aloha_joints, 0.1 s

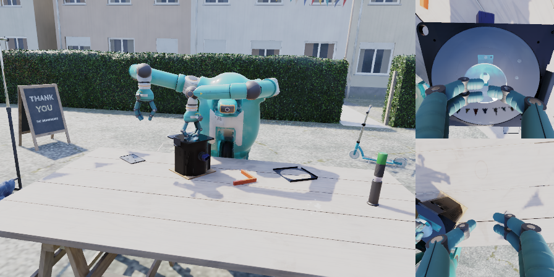R joints 77 93 -60 107 104 -93 125, 396 -390 297, 0 0 -100, -2 -100 0, 29, tips 0 -24 145, 12 23 147, -12 23 147. L joints 102 8 -78 82 93 -84 -127, 333 -163 191, -1 -1 -100, 75 -66 0, 3, tips 0 11 129, 12 -9 130, -12 -9 130. Torso joints 488. Base. Camera 1785 160 587, -95 -15 -26, -17 99 3
[1.778, 0.132, -1.365, 1.437, 1.628, -1.463, -2.213, 0.02, 0.000, 0.011, 0.129, 0.012, -0.009, 0.130, -0.012, -0.009, 0.130, 1.352, 1.624, -1.046, 1.869, 1.813, -1.628, 2.179, 0.23, 0.000, -0.024, 0.145, 0.012, 0.023, 0.147, -0.012, 0.023, 0.147, 0.488, 0.000, 0.000, 0.000]

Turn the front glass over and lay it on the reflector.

[1.781, 0.137, -1.362, 1.441, 1.629, -1.466, -2.213, 0.00, 0.000, 0.005, 0.126, 0.012, -0.004, 0.128, -0.012, -0.002, 0.127, 1.353, 1.624, -1.046, 1.869, 1.812, -1.629, 2.179, 0.23, 0.000, -0.023, 0.146, 0.012, 0.022, 0.147, -0.012, 0.023, 0.147, 0.488, 0.000, 0.000, 0.000]
